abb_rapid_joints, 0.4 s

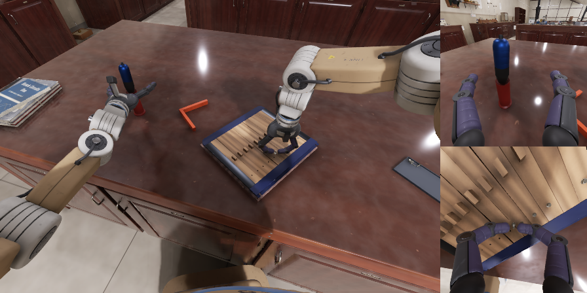R joints 96 20 -116 69 -68 11 -120, 477 -250 30, 1 0 -100, -15 -99 0, 11, tips 0 -15 129, 0 13 130. L joints 46 10 -38 58 13 -21 123, 736 211 157, 98 -6 -16, -5 -100 4, 126, tips 0 75 146, 0 -74 147. Torso joints 445. Base. Head -8 50. Camera 104 -11 549, 63 -9 -77, -14 -99 0
T_ROB_R: MoveAbsJ [95.8,19.9,-115.8,69.2,-67.7,11.2,-120.3], vmax, fine, tool0;
T_ROB_R: g_MoveTo 11.4;
T_ROB_R: Set_thumb [0.0,-14.5,129.4];
T_ROB_R: Set_index [0.0,13.5,130.1];
T_ROB_L: MoveAbsJ [46.3,10.0,-38.3,58.4,13.3,-20.9,123.4], vmax, fine, tool0;
T_ROB_L: g_MoveTo 126.1;
T_ROB_L: Set_thumb [0.0,74.7,146.0];
T_ROB_L: Set_index [0.0,-74.1,146.6];
Set_torso [445.1];
Set_base [0.0,0.0,0.0];
Set_head [-7.9,50.1];

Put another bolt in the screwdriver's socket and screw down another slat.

T_ROB_R: g_MoveTo 0.0;
T_ROB_R: Set_thumb [0.0,-8.1,127.0];
T_ROB_R: Set_index [0.0,4.6,126.8];
T_ROB_L: Set_thumb [0.0,75.2,145.8];
T_ROB_L: Set_index [0.0,-73.3,146.5];
Set_base [-0.1,-0.1,0.0];
